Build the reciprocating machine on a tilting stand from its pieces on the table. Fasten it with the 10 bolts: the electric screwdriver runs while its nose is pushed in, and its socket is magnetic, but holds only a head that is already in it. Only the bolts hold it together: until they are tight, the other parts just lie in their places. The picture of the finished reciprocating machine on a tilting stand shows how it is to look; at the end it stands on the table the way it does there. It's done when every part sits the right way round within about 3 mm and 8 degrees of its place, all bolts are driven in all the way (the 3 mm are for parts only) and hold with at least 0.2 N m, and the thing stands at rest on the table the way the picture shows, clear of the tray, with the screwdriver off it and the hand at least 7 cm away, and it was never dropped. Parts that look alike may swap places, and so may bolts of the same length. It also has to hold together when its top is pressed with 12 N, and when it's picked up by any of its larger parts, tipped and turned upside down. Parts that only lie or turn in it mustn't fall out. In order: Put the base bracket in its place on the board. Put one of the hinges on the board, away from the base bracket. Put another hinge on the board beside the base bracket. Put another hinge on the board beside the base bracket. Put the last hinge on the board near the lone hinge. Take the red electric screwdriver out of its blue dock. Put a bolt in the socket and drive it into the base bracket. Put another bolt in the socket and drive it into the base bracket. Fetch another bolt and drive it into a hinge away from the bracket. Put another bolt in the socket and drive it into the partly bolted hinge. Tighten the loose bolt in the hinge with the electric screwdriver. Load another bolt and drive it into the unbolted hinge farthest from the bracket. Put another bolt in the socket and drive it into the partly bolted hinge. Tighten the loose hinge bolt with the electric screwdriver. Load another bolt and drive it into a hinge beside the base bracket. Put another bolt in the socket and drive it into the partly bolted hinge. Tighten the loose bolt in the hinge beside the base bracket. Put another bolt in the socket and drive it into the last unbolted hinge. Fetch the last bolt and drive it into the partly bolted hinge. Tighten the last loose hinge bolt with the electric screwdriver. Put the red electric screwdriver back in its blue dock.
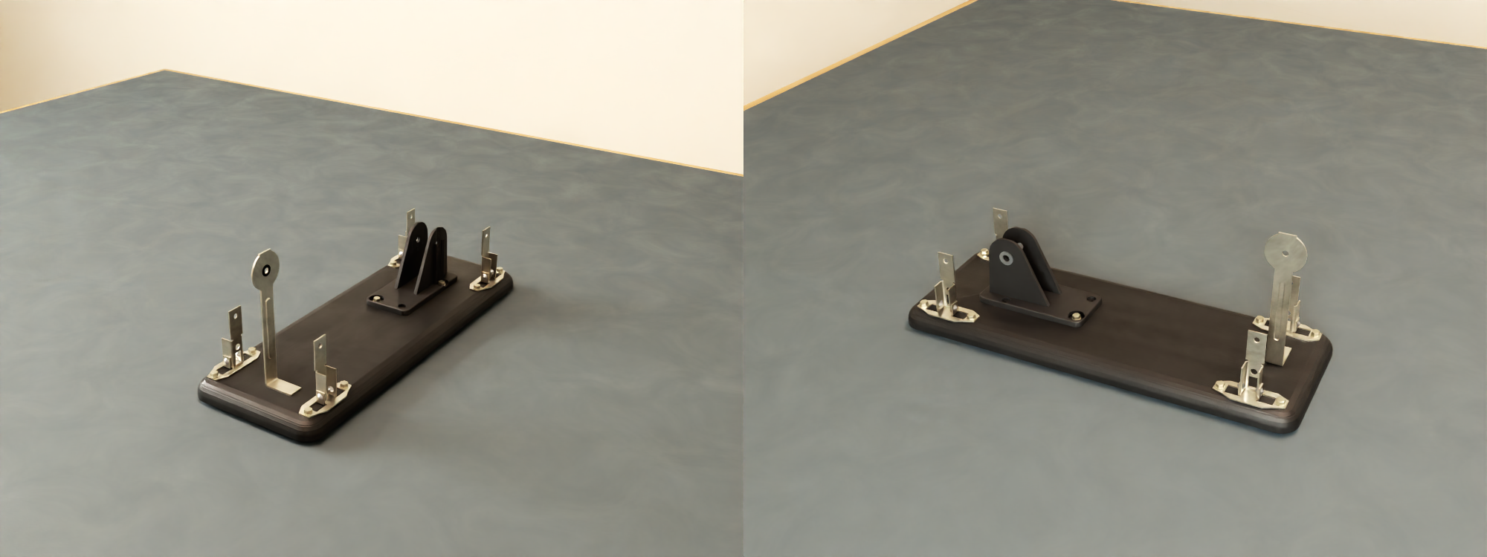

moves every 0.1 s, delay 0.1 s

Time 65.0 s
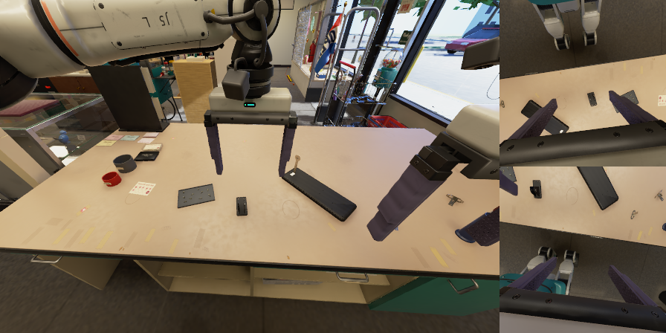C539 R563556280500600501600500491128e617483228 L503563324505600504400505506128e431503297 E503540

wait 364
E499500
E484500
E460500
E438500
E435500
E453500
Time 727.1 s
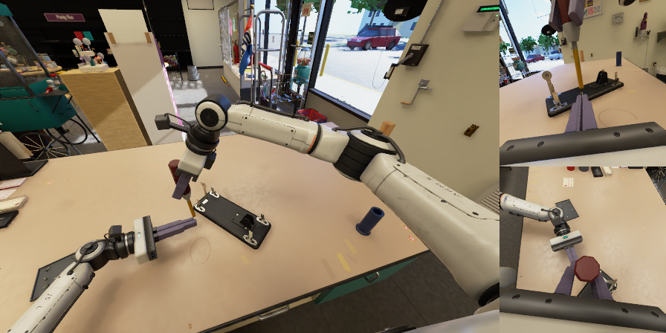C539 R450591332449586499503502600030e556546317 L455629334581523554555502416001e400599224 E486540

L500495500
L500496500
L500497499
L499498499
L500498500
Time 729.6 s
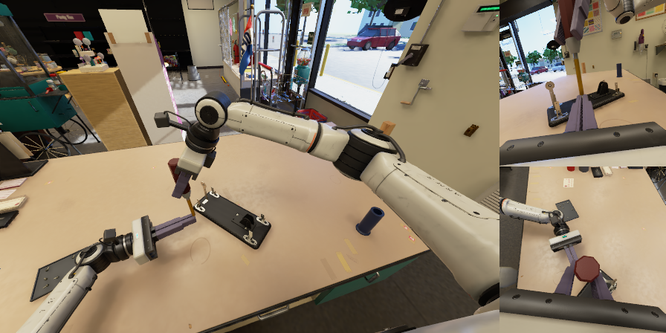C539 R450590332450586499503502600030e556545317 L455623334583510555556501417002e403601224 E486540

L501502499
L501502499
hold
hold
hold
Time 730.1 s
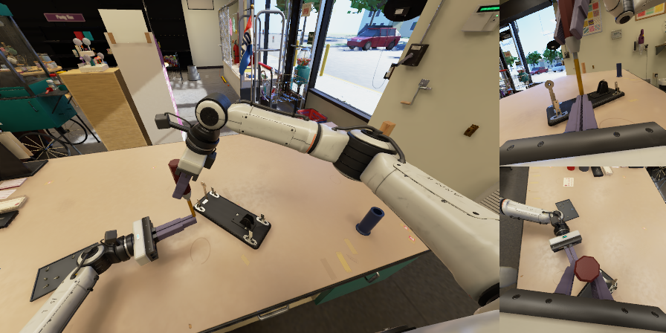C539 R450590332450586499503503600030e556546317 L456624333583510555556501417002e404601224 E486540

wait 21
L500499500500501500500
hold
hold
hold
hold
hold
hold
hold
hold
hold
hold
hold
hold
hold
hold
hold
hold
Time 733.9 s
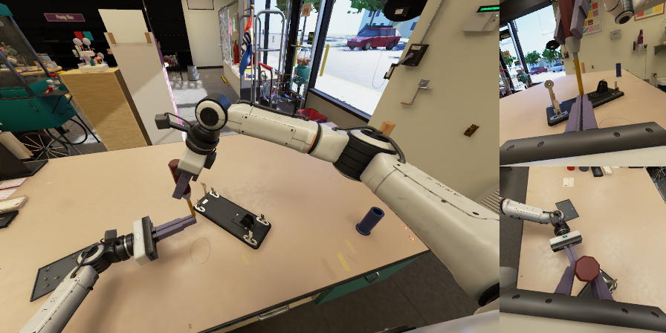C539 R450590332450586499503503600030e556546317 L456624333583510555555501416002e403601224 E486540

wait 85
L500500500500500500515
L500500500500500500514
hold
hold
R500498500 L499501499
R499489503 L492505495
R497481509 L483509490499500501493
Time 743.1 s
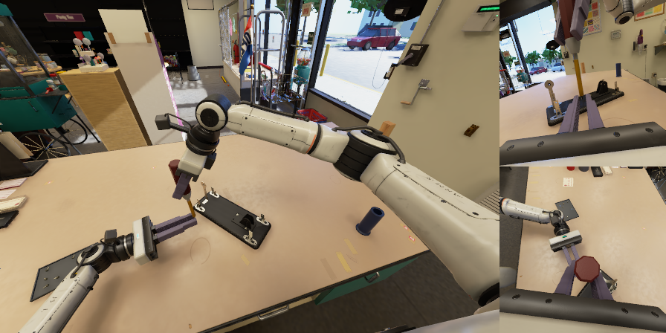C539 R450591332449586499503502600030e556546317 L455624333583510555555501416016e403601224 E486540

R492487523 L471509486496500507500
R487499537e477493498 L461507483492499514500
R484506544 L456505481489499517500e466473481
R485508543 L456504480488500518500
R490517529 L455502480489500519500
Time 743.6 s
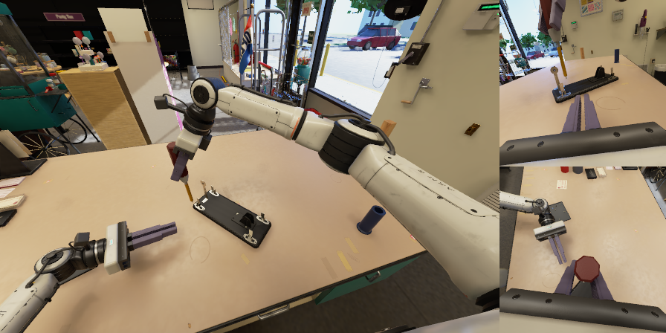C539 R445587347450586498502503600030e545540316 L438628325579531553556502417008e391593216 E486540

R496529514 L455503480488500519500
R499527506 L454500480488500519500
R500522501 L453499479488500519500
R500516499 L453500478488500519500
R500510499 L452501478489500519500
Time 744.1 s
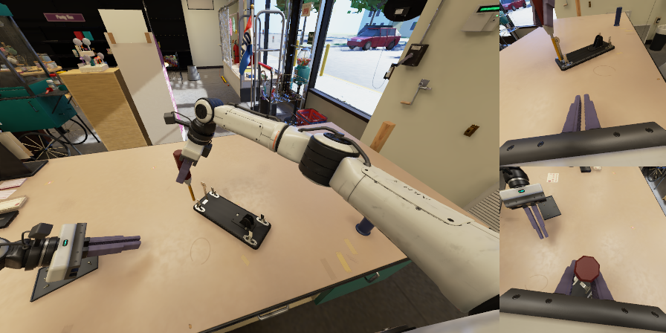C539 R442599355449586499503502600030e538546313 L414630314563564544555503417008e376574211 E486540

R501504500 L452502478488500519500
L452502478488499519500
L451501478488499519500
L451500477488500519500
L451499477488500519500
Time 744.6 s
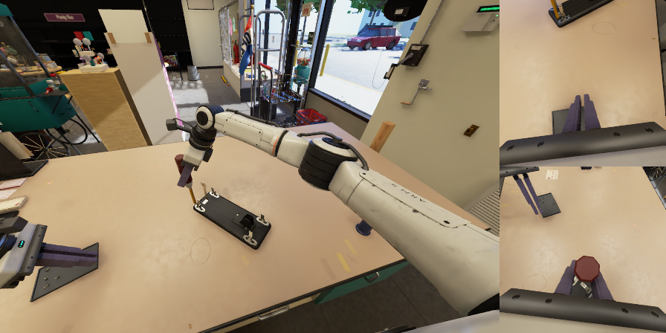C539 R442603355449586499503502600030e538548313 L386630301533590527555504417008e371561210 E486540

L451498477488500519500
L453498479489500518500
L457499481490500517500
L470507486492500513500
L483516492495499508500
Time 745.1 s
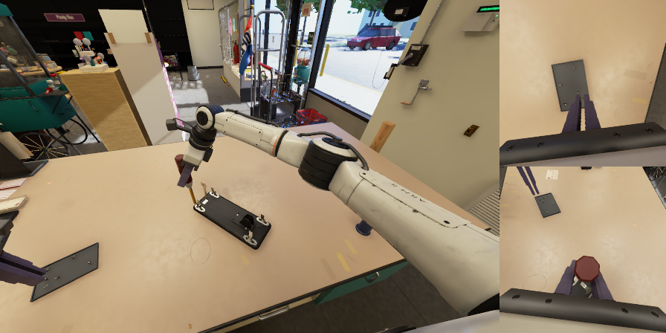C539 R442603355450586499503502600030e538548313 L358628289499600506554505416008e370557212 E486540

L493517496
L498513498
L500507500
hold
hold
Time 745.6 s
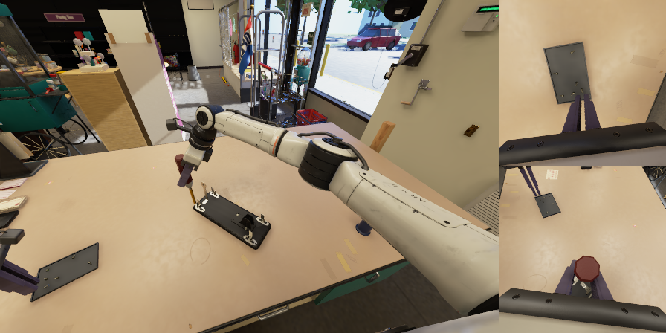C539 R442603355450586499503502600030e538548313 L351635285489599499554505416008e370559213 E486540

hold
hold
hold
hold
hold
hold
hold
R500499500
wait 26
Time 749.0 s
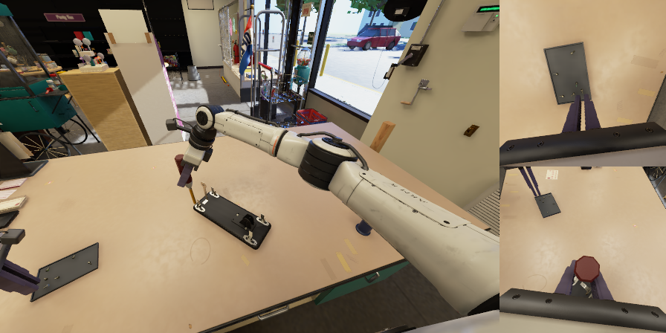C539 R442603355450586499503502600030e538548313 L352635285489599499554505416008e370559213 E486540

hold
hold
hold
hold
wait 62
R500500500 L500502500
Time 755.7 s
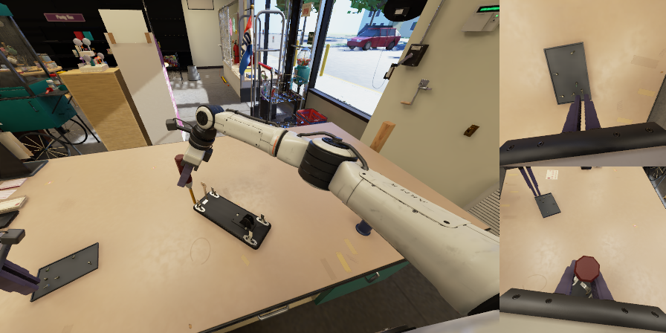C539 R442603355450586499503502600030e538548313 L352635285489599499554505416008e370559213 E486540

R500502500 L500506500500497500500
R500504500 L500509500500495500500
R500503500 L500509500500495500500
L501508499500495500500
R500500500 L501506499
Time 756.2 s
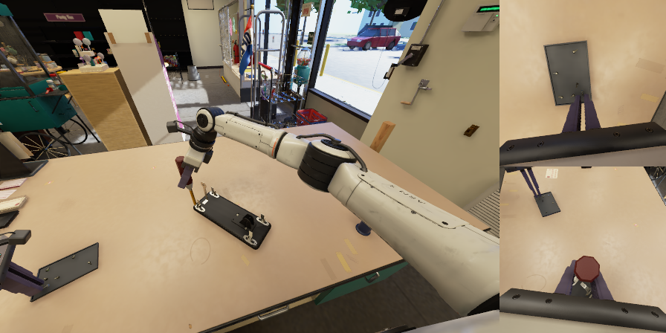C539 R442605355450586499503502600030e538549313 L352638285489599498559505419008e371561214 E486540

L500504500
R500500500 L500503500
L500503499
L500503499
L500502500
